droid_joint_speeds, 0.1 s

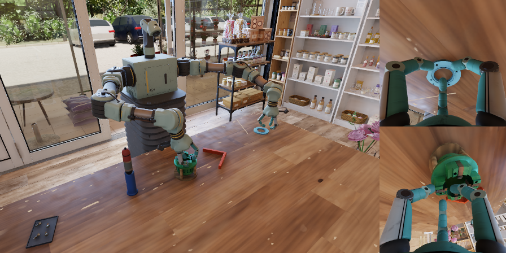R joints 89 33 -96 81 -99 81 80, 572 -122 866, 0 33 -94, -53 80 29, 34, tips 0 -26 147, 22 13 147, -21 12 146. L joints 88 60 -110 62 -104 84 -38, 511 553 792, -1 0 -100, 97 -24 -1, 37, tips 0 27 132, 23 -13 132, -23 -13 132. Torso joints 314. Base. Camera 1253 -606 1460, -72 52 -46, 59 81 -1

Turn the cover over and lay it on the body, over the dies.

[0.06, 0.00, 0.01, -0.03, 0.03, 0.07, -0.04, 0.77, 0.000, 0.004, -0.009, 0.000, 0.000, 0.000, 0.000, 0.000, 0.000, 0.00, 0.00, 0.00, 0.00, 0.00, 0.00, 0.00, 0.74, 0.000, 0.000, 0.000, 0.000, 0.000, 0.000, 0.000, 0.000, 0.000, 0.000, 0.000, 0.000, 0.00]
